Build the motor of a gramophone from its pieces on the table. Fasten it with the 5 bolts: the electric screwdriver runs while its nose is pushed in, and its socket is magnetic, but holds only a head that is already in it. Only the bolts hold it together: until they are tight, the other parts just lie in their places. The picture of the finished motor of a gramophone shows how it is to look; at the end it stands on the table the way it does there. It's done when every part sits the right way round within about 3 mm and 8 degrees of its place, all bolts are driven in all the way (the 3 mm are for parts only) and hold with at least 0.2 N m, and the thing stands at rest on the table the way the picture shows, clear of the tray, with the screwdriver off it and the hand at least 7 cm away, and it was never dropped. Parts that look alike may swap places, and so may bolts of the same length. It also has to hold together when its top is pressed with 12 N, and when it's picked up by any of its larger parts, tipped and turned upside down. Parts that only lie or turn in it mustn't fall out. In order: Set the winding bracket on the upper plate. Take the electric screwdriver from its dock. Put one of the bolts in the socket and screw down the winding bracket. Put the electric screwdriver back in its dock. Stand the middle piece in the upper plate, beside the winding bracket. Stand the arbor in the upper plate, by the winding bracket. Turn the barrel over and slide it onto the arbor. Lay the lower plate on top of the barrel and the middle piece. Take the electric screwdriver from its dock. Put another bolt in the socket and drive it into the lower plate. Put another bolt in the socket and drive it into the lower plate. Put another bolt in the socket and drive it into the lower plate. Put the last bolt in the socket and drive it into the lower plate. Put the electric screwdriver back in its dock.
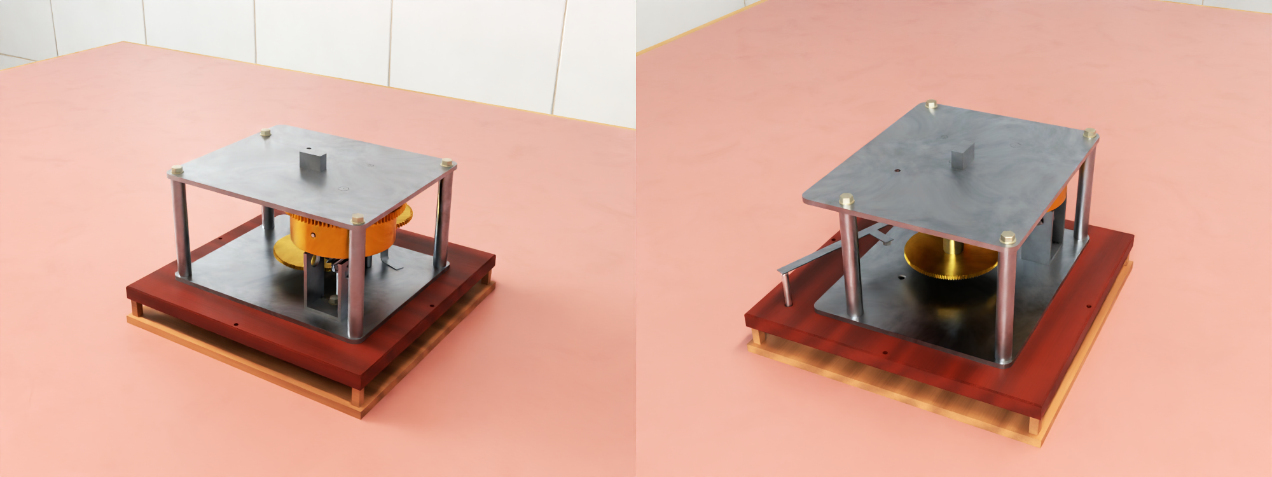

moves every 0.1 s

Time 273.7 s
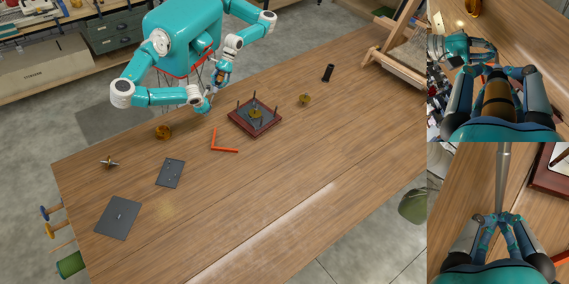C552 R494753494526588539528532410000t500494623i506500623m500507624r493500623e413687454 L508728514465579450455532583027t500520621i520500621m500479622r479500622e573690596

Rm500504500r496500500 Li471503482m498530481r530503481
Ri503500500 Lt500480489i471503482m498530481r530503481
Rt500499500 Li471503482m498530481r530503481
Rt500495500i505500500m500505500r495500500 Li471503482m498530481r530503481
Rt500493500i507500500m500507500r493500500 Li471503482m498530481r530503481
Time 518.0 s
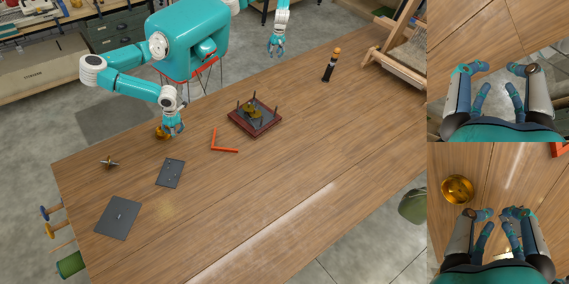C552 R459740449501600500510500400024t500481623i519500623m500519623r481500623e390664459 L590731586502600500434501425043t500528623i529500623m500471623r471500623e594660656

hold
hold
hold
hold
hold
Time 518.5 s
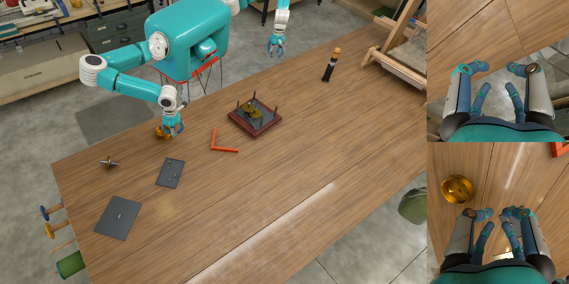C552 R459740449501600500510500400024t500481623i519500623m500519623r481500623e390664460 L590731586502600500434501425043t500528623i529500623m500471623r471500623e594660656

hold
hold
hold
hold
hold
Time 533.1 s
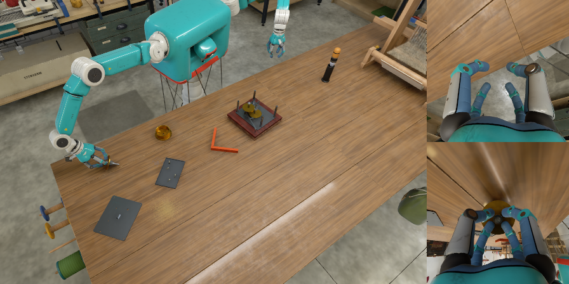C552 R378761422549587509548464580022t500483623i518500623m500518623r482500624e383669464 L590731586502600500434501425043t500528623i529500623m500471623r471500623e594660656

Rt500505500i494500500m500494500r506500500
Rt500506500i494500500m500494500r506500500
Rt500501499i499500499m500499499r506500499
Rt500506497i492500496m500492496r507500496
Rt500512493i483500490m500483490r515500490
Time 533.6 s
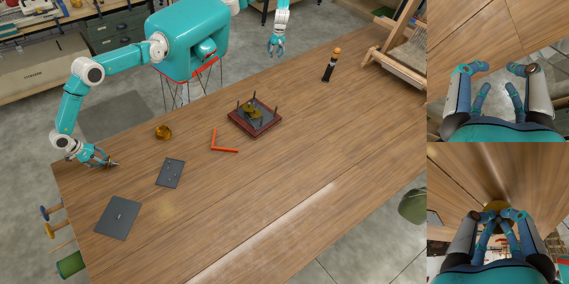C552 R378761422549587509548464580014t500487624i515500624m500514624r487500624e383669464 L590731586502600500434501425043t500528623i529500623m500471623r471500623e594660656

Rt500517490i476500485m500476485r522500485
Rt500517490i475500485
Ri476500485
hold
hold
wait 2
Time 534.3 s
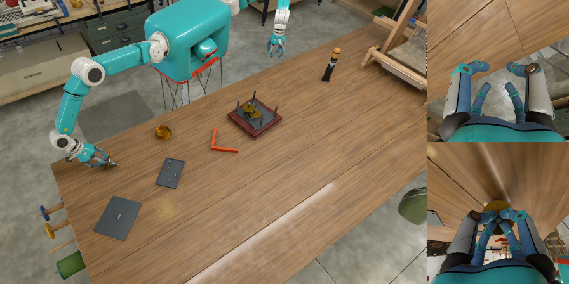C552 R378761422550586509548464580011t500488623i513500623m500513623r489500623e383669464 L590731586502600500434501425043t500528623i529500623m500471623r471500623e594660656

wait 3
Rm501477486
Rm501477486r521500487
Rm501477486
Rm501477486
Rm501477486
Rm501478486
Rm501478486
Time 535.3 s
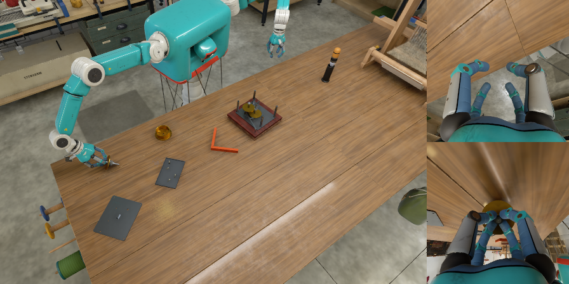C552 R378761422550586509548464580011t500488623i513500623m500513623r489500623e383669464 L590731586502600500434501425043t500528623i529500623m500471623r471500623e594660656

Rm501478486
Rm501478486
Rm501478486
Rm501478486
Rm501478486
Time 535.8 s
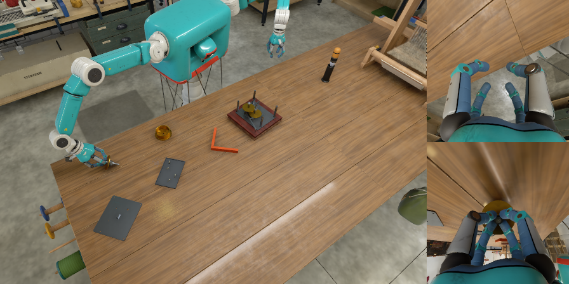C552 R378761422550586509548464580011t500488623i513500623m500513623r489500623e383669464 L590731586502600500434501425043t500528623i529500623m500471623r471500623e594660656

Rm501478486
Rm501478486
Rm501478486
Rm501478486
Rm501478486
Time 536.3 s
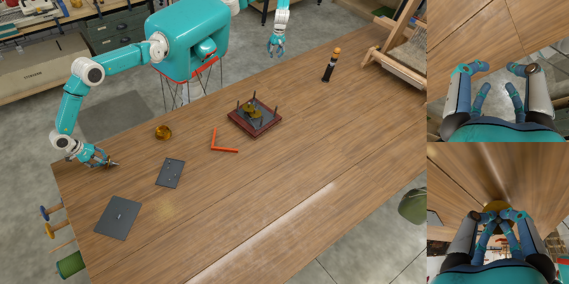C552 R378761422550586509548464580011t500488623i513500623m500513623r489500623e383669464 L590731586502600500434501425043t500528623i529500623m500471623r471500623e594660656

Rm502478486r520500487
Rm502478486
Rm502478486
Rm502478486
Rm502478486
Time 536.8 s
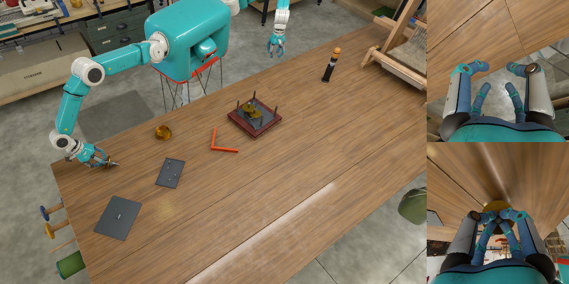C552 R378761422550586509548464580011t500488623i513500623m500513623r489500623e383669464 L590731586502600500434501425043t500528623i529500623m500471623r471500623e594660656

Rm502478486
Rm502478486r520500488
Rm502478486
Rm502478486
Rm502478487
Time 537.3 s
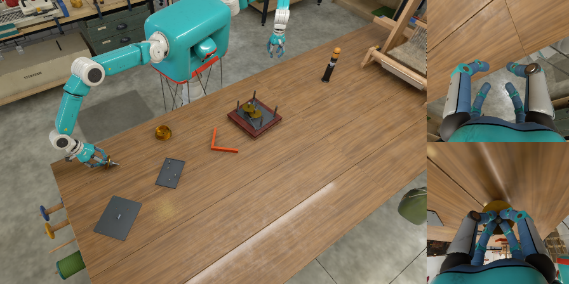C552 R378761422550586509548464580011t500488623i513500623m500513623r489500623e383669464 L590731586502600500434501425043t500528623i529500623m500471623r471500623e594660656

Rm502478487
Rm502478487
Rm502478487
Rm502478487
Rm502478487
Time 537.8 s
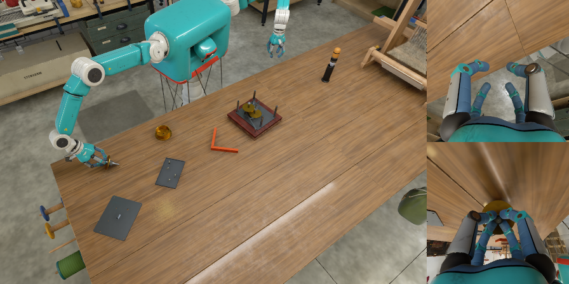C552 R378761422550586509548464580011t500488623i513500623m500513623r489500623e383669464 L590731586502600500434501425043t500528623i529500623m500471623r471500623e594660656

Rm502478486
Rm502478486
Ri476500484m502478486
Rm502478486
Rm502478487
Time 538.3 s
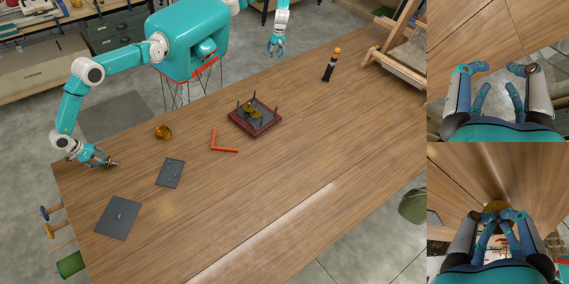C552 R378761422550586509548464580011t500488623i513500623m500513623r489500623e383669464 L590731586502600500434501425043t500528623i529500623m500471623r471500623e594660656

Rt501517490m502478487
Rt501517490m503478487
Rt501517490m503478486
Rt501516490m503478486
R500493500t501516490m503478486
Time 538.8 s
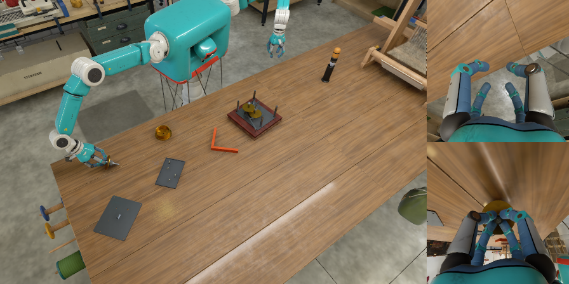C552 R378761422550586509548464580011t500488623i513500623m500513623r489500623e383669464 L590731586502600500434501425043t500528623i529500623m500471623r471500623e594660656

R501484500t501517490m503478486
R509478496499500505500t501516490i476500485m503478487
R521476488498500513500t501516490m503478486
R529476483497500518500t501516490m503478486
R532478482496500519500t501516491m503477486
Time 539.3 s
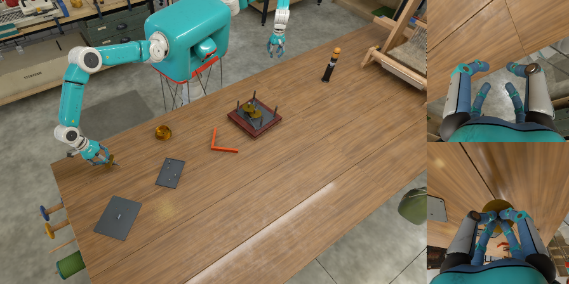C552 R384753418538592507552472581011t500489623i513500623m500513623r489500623e383657469 L590731586502600500434501425043t500528623i529500623m500471623r471500623e594660656

R532479482496499519500t501516491m503477486
R532478482496499520500t501516491m503477486
R532479482496500520500t501516491m503477486
R532481483497501519500t501516491m503477486
R526485486497501516500t501515490m503477485
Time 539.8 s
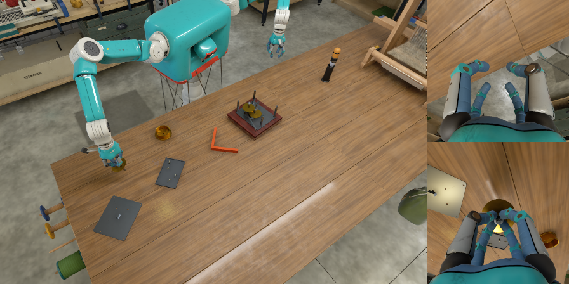C552 R403742407498600501557501582010t500489623i513500623m500513623r489500623e386654468 L590731586502600500434501425043t500528623i529500623m500471623r471500623e594660656

R518488489497500511500t501515490m503477485
R510491494498500506500t501515490m503477485
R503495498t501515491m503477485
Rt501515491m503477485
Rt501515491m503477485
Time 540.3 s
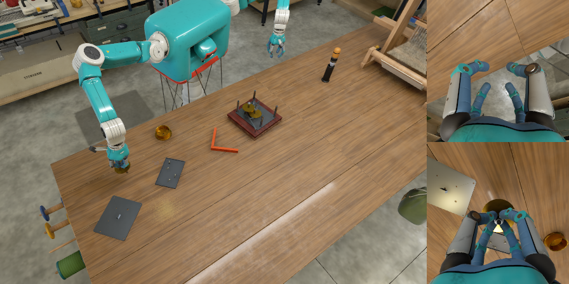C552 R408739404486599498557510582010t500489622i513500623m500513623r489500623e387657465 L590731586502600500434501425043t500528623i529500623m500471623r471500623e594660656

Rt501515491m503477485
Rt501515491m503477485
Rt501515491m503476485
Rt501515491i477501485m503476485r519501488
Rt501515491i477501485m503476485r519501488
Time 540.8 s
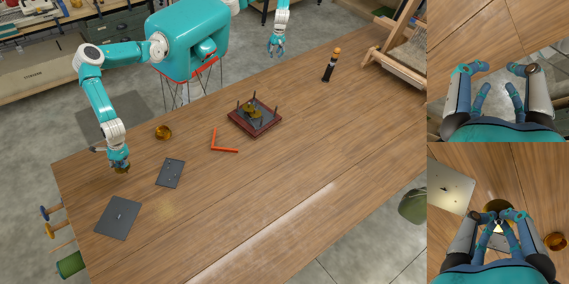C552 R408739404487599498557510582010t500489622i513500623m500513623r489500623e387657465 L590731586502600500434501425043t500528623i529500623m500471623r471500623e594660656

Rt501514492i478501486m503478486r518501489
Rt501511494i482501490m503482490r513501493
Rt501508495i486501492m503486492r510501495
Rt501507497i488501494m503488494r507501497
Rt501506497i490501495m503490495r505501498
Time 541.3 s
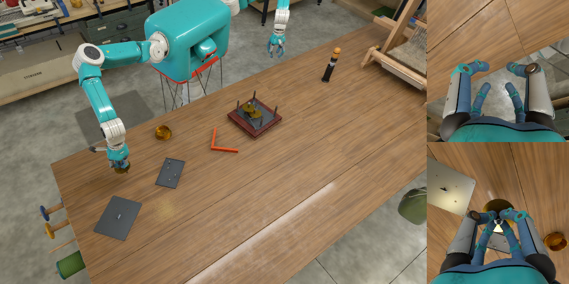C552 R408739404487599498557510582011t500489623i513500623m500513623r489500623e387657465 L590731586502600500434501425043t500528623i529500623m500471623r471500623e594660656

Rt501505498i491501496m503491496r504501498
Ri492501496m503491496r504501498
Rt501504498i492501496m502492496r504501498
Ri493501497m502492496r504501498
Ri493501497m502492496r504501498
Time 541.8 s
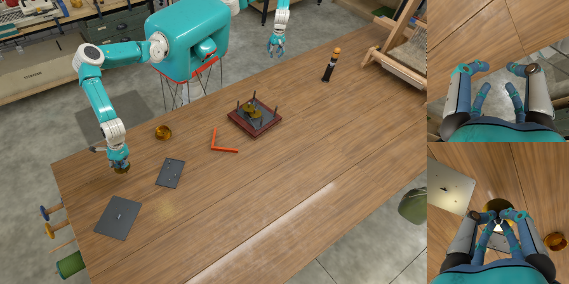C552 R408739404487599498557510582012t500488623i513500623m500513624r488500624e387657465 L590731586502600500434501425043t500528623i529500623m500471623r471500623e594660656

Ri493501497m502493496r504501498
Ri493501497m502493497r503501498
Ri493501497m502493497r503501498
Rt500504498i493501497m502493497r503501498
Ri493501497m502493497r503501499
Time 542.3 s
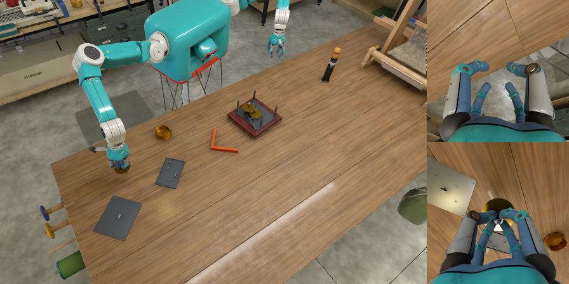C552 R408739404487599498557510582012t500488623i513500623m500513624r488500623e387657465 L590731586502600500434501425043t500528623i529500623m500471623r471500623e594660656

Ri494501497m502493497r503501499
Ri494501497m502493497r503501499
Ri494501497m502493496r504501498
Rt500505498i490501495m502489495r507501497
Rt501510494i484501491m502483490r514501492
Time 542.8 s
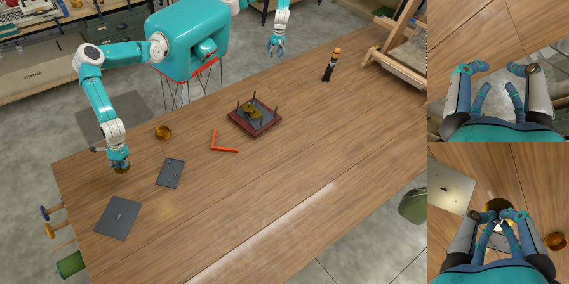C552 R408739404487599498557510582012t500488623i513500623m500513623r488500623e387657465 L590731586502600500434501425043t500528623i529500623m500471623r471500623e594660656

Rt501516491i477501486m502476485r522501487
Rt501516491i478501486m502477485r521501487
Rt501515491i478501486m502477485r521501487
Rt501515491i478501486m502477485r520501487
Rt501515491i478501486m502477485r520501487
Rt501515491i478501486m502477485r520502487
Rt501515491i478502486m502477485r520502487
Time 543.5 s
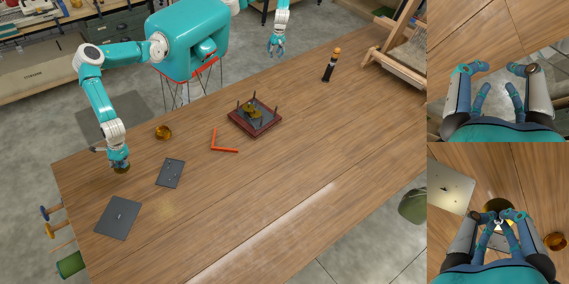C552 R408739404487599498557510582010t500489623i512500623m500512623r489500623e387657465 L590731586502600500434501425043t500528623i529500623m500471623r471500623e594660656

Rt501515491i478502486m502477485r520502487
Rt501515491i478502486m502477485r520502487
Rt501515491i478502486m502477485r520502487
Rt501515491i478502486m502477485r520502487
Rt501515491i478502486m502477484r520502487
Rt501515491i478502486m502477484r520502487
Rt501515491i478502486m502477485r520502487
Rt501515491i478502486m502477485r520502487
Rt501515491i478502486m502477485r520502487
Rt501515491i478502486m502477485r520502487
Rt501515491i478502486m502477485r520502487
Rt501515491i478502486m502477485r520502487
Rt501515491i478502486m502477485r520502487
Rt501515491i478502486m502477485r520502487
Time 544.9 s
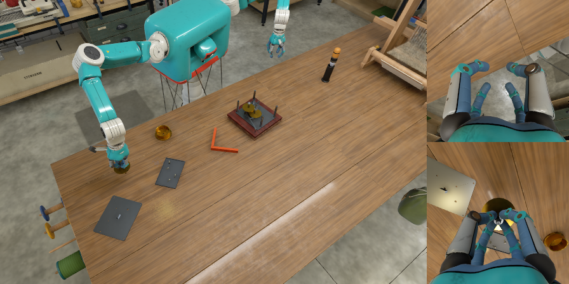C552 R408739404487599498557510582010t500489623i512500623m500512623r489500623e387657465 L590731586502600500434501425043t500528623i529500623m500471623r471500623e594660656

Rt501515491i478502486m502477485r520502487
Rt501515491i478502486m502477485r520502487
Rt501515491i478502486m502477485r520502487
Rt501515491i478502486m502477485r520502487
Rt501515491i478502486m502477485r520502487
Rt501515491i478502486m502477485r520502487
Rt501515491i478502486m502477485r520502487
Rt501515491i478502486m502477485r520502487
Rt501515491i478502486m502477485r520502487
Rt501515491i478502486m502477485r520502487
Rt501515491i478502486m502477484r520502487
Rt501515491i478502486m502477484r520502487
Rt501515491i478502486m502477484r520502487
Rt501515491i478502486m502477485r520502487
Rt501515491i478502486m503477485r520502487
Rt501515491i478502486m503477485r520502487
Rt501515491i478502486m503477485r520502488
Rt501515491i478502486m503477485r520502488
Rt501515491i478502486m503477484r520502487
Rt501515491i478502486m503477484r520502487
Rt501515491i478502486m503477485r520502487
Rt501515491i478502486m503477485r520502487
Rt501515491i478502486m503477485r520502487
Rt501515491i478502486m503477484r520502487
Rt501515491i478502486m503477484r520502487
Rt501515491i478502486m503477484r520502487
Rt501515491i478502486m503477485r520502487
Rt501515491i478502486m503477485r520502487
Rt501515491i478502486m503477484r520502487
Rt501515491i478502486m503477484r520502487
Rt501515491i478502486m503477484r520502487
Rt501515491i478502486m503477485r520502487
Rt501515491i478502486m503477485r520502487
Rt501515491i478502486m503477484r520502487
Rt501515491i478502486m503477484r520502487
Rt501515491i478502486m503477484r520502487
Rt501515491i478502486m503477485r520502488
Rt501515491i478502486m503477485r520502488
Rt501515491i478502486m503477484r520502487
Rt501515491i478502486m503477484r520502487
Rt501515491i478502486m503477484r520502487
Rt501515491i478502486m503477484r520502487
Rt501515491i478502486m503477484r520502487
Rt501515491i478502486m503477484r520502487
Rt501515491i478502486m503477484r520502487
Rt501515491i478502486m503477484r520502487
Rt501515492i478502486m503477485r520502488
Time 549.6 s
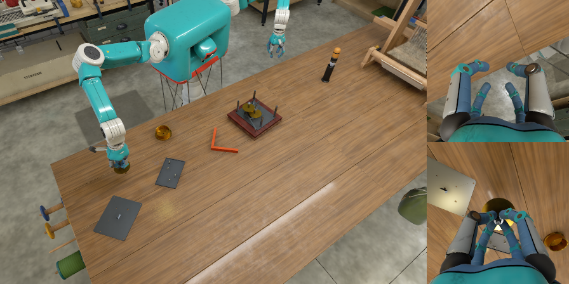C552 R408739404487599498557510582010t500489623i512500623m500512623r489500623e387657465 L590731586502600500434501425043t500528623i529500623m500471623r471500623e594660656

Rt501515492i478502486m503477485r520502488
Rt501515491i478502486m503476484r520502487
Rt501515491i478502486m503476484r520502487
Rt501515491i478502486m503477485r520502487
Rt501515491i478502486m503477485r520502487
Rt501515491i478502486m503477485r520502487
Rt501515491i478502486m503477485r520502488
Rt501515491i478502486m503477485r520502488
Rt501515491i478502486m503477485r520502488
Rt501515491i478502486m503477485r520502487
Rt501515491i478502486m503477485r520502487
Rt501515491i478502486m503477485r520502487
Rt501515491i478502486m503477485r520502487
Rt501515491i478502487m503477485r520502488
Rt501515491i478502487m503477485r520502488
Rt501515491i478502487m503477485r520502488
